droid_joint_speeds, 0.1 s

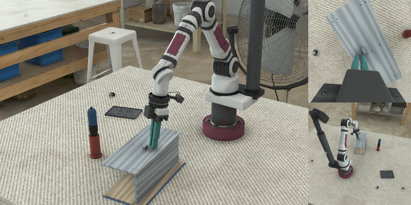R joints -1 30 99 -20 51 17, 443 -12 144, 14 -8 -99, -43 -90 1, 6. Camera 1475 824 887, -71 -57 -41, -61 79 -3

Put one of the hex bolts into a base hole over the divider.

[-0.01, 0.01, 0.01, 0.00, -0.02, 0.02, 0.95]
